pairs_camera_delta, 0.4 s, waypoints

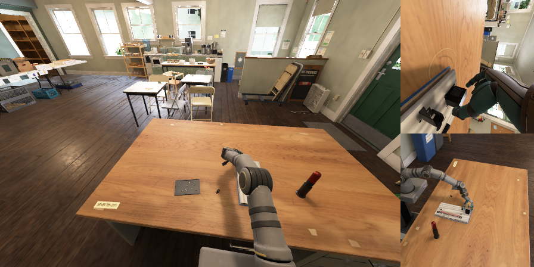R 292 175 905, 71 63 33, 14 -58 80, 35, tips 12 7 104, 13 72 105, 6 37 62. Base. Camera 732, 0 -80 -60

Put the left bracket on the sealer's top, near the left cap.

position x=-7 y=-22 z=-15 rotation rx=+0.0 ry=+0.1 rz=+0.0 thumb thumb_x=+0 thumb_y=+0 thumb_z=+0 index index_x=+0 index_y=+0 index_z=+0 middle middle_x=+0 middle_y=+0 middle_z=+0
